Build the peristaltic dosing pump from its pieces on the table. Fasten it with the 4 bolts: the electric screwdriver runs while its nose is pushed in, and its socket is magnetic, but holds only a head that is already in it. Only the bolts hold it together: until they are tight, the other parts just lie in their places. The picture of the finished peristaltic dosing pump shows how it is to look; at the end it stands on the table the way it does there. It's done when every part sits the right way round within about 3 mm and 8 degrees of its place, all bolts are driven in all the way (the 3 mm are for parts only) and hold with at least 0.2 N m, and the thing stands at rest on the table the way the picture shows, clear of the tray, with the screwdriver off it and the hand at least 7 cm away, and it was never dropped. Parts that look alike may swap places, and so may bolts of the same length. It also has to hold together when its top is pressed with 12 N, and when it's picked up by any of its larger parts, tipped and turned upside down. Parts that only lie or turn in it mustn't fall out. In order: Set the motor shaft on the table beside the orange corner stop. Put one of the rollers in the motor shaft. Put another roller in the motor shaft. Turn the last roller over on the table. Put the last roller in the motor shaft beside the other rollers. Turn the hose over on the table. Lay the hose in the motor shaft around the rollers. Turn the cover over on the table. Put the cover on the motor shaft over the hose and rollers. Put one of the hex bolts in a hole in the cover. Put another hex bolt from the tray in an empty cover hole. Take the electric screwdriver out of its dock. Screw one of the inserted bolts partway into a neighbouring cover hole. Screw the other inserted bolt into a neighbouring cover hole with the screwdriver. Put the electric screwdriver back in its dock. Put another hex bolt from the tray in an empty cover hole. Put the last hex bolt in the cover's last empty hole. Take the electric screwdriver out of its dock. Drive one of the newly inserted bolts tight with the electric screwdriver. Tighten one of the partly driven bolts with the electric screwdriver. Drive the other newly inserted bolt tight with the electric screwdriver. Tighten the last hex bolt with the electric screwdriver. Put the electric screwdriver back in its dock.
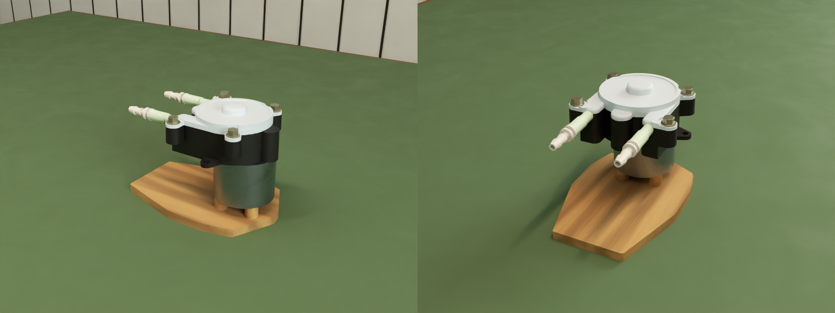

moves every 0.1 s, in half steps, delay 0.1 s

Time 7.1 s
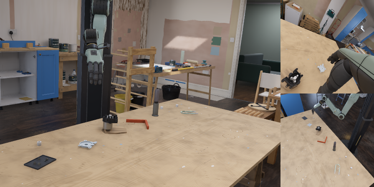C513 R444575661500600499527499404115t519487648i527625649m505626650r484626645e430571756

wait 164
Ri499500500m500496500
Ri497500500m500472496r500482501
Ri494500500m501440475r500449490
Ri494500499m502438453r502426457
Rm502460449r503443438
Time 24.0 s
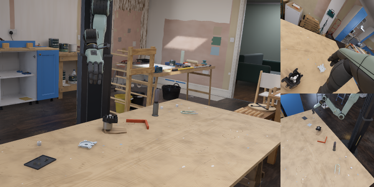C513 R444575661500600499527499404104t519487648i524625649m505595644r484604646e430571756

Rm502484468r503475447
Ri499504499m501496488
Rm501498493r500500492
hold
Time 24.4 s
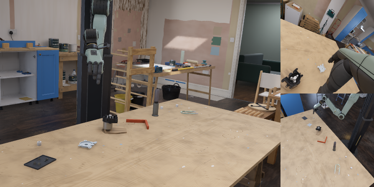C513 R444574661500600499527499404081t520487647i520621650m508553595r487548582e430571756

Rr500500499
hold
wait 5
R502502501t500501500i500499500
R508512503500502500500
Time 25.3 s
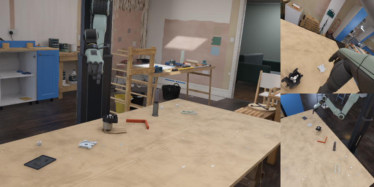C513 R444575661500600499527499404083t520487648i520625648m508553590r487548580e430571756

R514526507t500503501i500497501
R524542511500504500500
R530556511500506500500t500505501i500496501
R536566513500506500500
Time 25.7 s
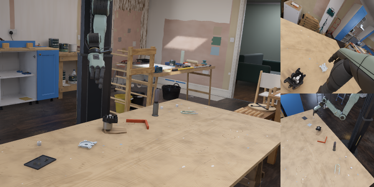C513 R448582663500600499525499403079t520490648i520622649m508553590r487548580e431573760

R539572515500506500500t500502500i500497500
R541576515498508499500t500503500i500497500
R539576516498508499500t500505501i500493501m500500499r500500499
R538574518498508499500t500515502i500484502m500500497r500500497
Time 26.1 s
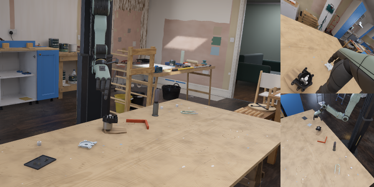C513 R456598666500600500519500402072t520494649i520617650m508553590r487548580e433575771

R537570520498508499500t500519502i500480502m500499496r500500496
R534564519500506500500t500523501i501478501m500500496
R531558514500504500500t500520499i501481499m500500496r500500496
R524546509498504499500t501512498i501489498m500500496
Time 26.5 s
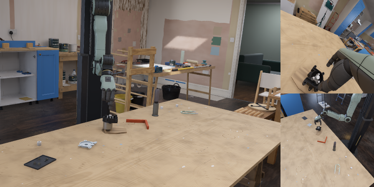C513 R464613670500600500514500401038t520516651i521594652m508553585r487548576e433576779

R516530508t500491498i499511498m500500505r500500504
R509516505500502500500t499483499i498519499
Rt499481500i499520500
Rt499487500i499512500
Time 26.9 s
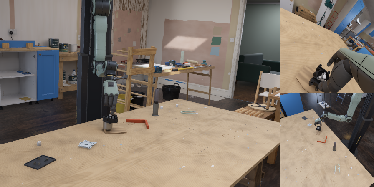C513 R467619671499600499512499401047t520511649i520602650m508552589r487548579e433577781

hold
hold
Ri500501500
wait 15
R498504499
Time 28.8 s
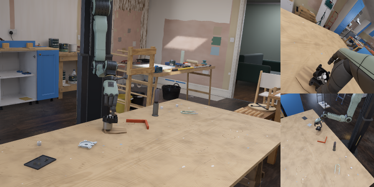C513 R467619671500600499512499401061t519501649i519611650m508553589r487548579e433577781

R496518500
R494532500
R494538500
R496538499499500497500
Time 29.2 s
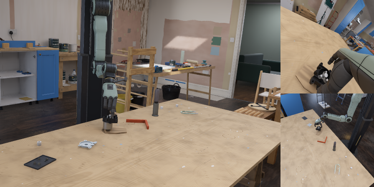C513 R466623671500600499512500401061t519501649i519611650m508553589r487548579e432577781

R498534499
R498524499
hold
hold
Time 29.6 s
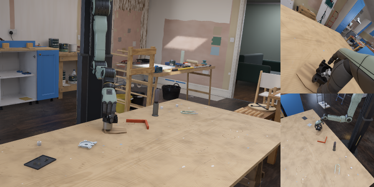C513 R466630671501600499512499401061t519501649i519611650m508553589r487548579e432577782

R500500500
hold
Ri500498500
Rt500503500i500496500
Ri500496500
Ri500496500
Rt500503500i500496500
Ri500496500
Rt500503500i500496500
Rt500503500i500496500
Ri500495500
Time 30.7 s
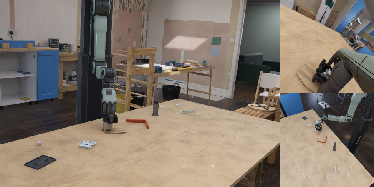C513 R466630671501600499512499401052t519506649i519602650m508553589r487548579e432577782

Rt500503500i500495500
Rt500503500i500495500
Ri501500500
Rt500503500i500501500
R499500502t500503500i500501500
Rt501504500
Rt500504500
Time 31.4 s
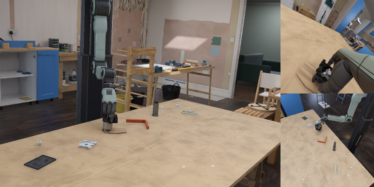C513 R466630671501600499512499401045t519512649i519599650m508553589r487548579e432577782

Rt500504500
Rt500500499
Rt501506499i501493499m500500499r500500499
Rt501515499i502484499m500500496r500500497
Rt501523497i502476497r500500496
Rm500500496
Rt501524496i502476496m500500496r500500497
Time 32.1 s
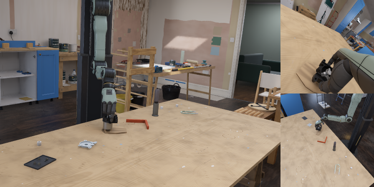C513 R466630671501600499512499401040t520516649i520597650m508553586r487549576e432577782

Rm500500496r500500497
Rm500500496r500500497
Rm500500496r500501497
Rr500501497
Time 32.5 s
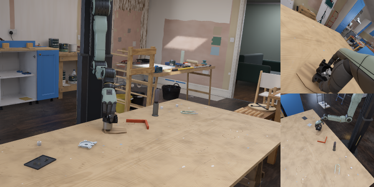C513 R466630671501600499512499401039t519517649i519597650m508553581r487549573e432577782

Rm500500497r500501497
R500496500m500501497r500501497
R500486500
R500474500m500501498r499501498
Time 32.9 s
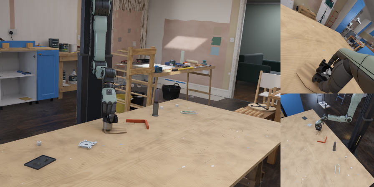C513 R466630671501600499512499401040t519517649i519597650m508553577r487550569e432577782

R500460500r499502499
R503454510
R509466527500504500500
R514482542499506502500
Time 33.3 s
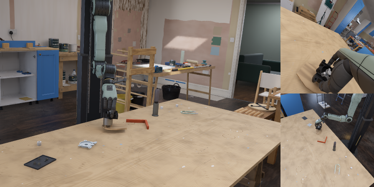C513 R466623673501600499512499401040t519516649i519597650m508554576r486552568e432577783

R515492551500506500500
R517492553500506500500
R516494555500508500500
R518496556500508500500
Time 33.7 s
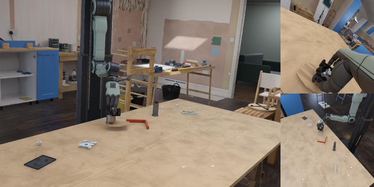C513 R470622684500600498507498400040t519516649i519597650m508554576r486552568e429577791

R518496556502506501500
R518496554502506501500
R520496554501506498500
R520494554501506498500
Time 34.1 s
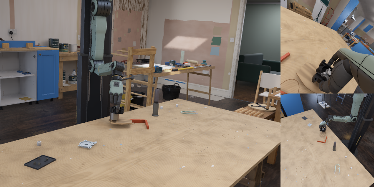C513 R474623696500600498501498400040t519516649i519597650m508554576r486552568e425576798

R518494554500506500500
R517494551500508500500
R517494551503508499500
R516494549503506499500
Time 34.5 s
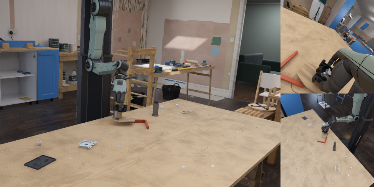C513 R478622708500600498495498400040t519516649i519597650m508554576r486552568e419576802

R510496531
hold
hold
hold
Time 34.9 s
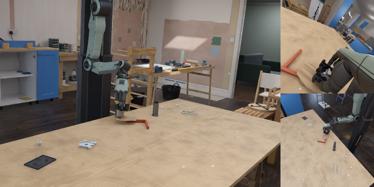C513 R480623713500600499493499400040t519516649i519597650m508554575r486552568e416575803

hold
hold
R500498500t501513499i502486499
Rt500501500i500499500
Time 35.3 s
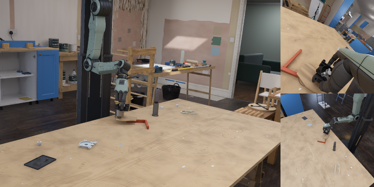C513 R480623713501600499493499400040t519516649i519597650m508554575r486552568e416575803

Rt500499500i500501500
R499494502
Rt500498500i500502500m500500501r500500501
Rt501497500i500503500m500499503r500499502
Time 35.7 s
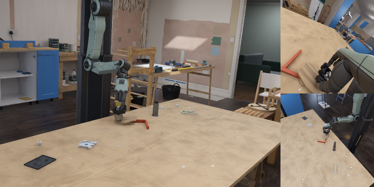C513 R480622713501600499493499400041t519516649i519597650m508554576r486552568e416575803

Rt500494500i500506500m500498508r501497506
Rt500491500i500508500m500498509r501497508
Rt500489500i500510500m500499508r501498508
Rt500491500m500500506r500499506
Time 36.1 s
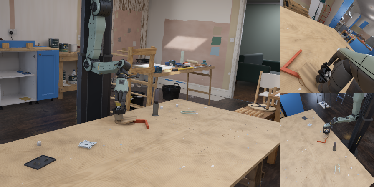C513 R480622713501600499494499400051t519508649i519605650m508552584r487549575e416575803

hold
Rt500498500m500501503
Rr500500501
hold
R500500500
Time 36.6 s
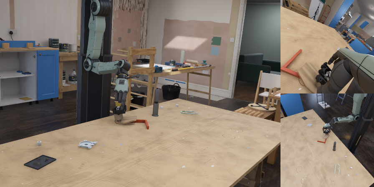C513 R480622713501600499494499400061t519501649i519610650m508553590r487548580e416575803

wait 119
R503490492
R507478481
R507470475
R508468473
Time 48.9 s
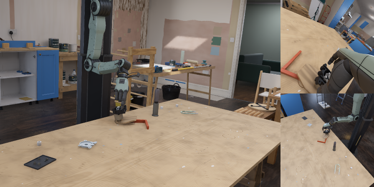C513 R481620711501600499494499400061t519501649i519610650m508553590r487548580e418575802

R505476481
hold
R500498500
hold
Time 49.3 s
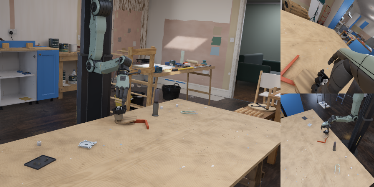C513 R482615707501600499493499400061t519501649i519610650m508553590r487548580e421576799

hold
R502500501
B500500499
R503500499 B499500498
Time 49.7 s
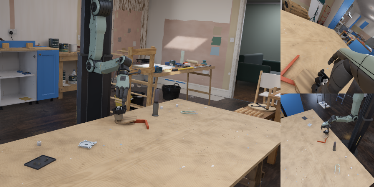C513 R482615708501600499493499400061t519501649i519610650m508553590r487548580e421576799

B499500496
R502500501 B499500495
R504500500500498500500 B499500495
R507500498 B498500494
